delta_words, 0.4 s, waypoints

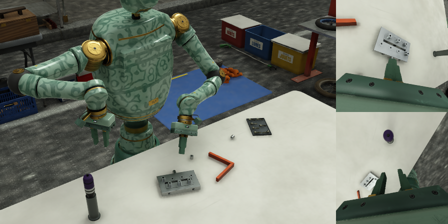R -255 840 1120, 0 100 0, -94 0 35, 32. L 47 1030 1301, -12 76 -63, -89 -36 -26, 0. Base. Camera 1132, -1 54 84, 100 1 0

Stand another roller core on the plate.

R right 1 open 1 L right 23 up 9 away 27 tipaway 15 ccw 17 tipleft 14 open 32 B500500500
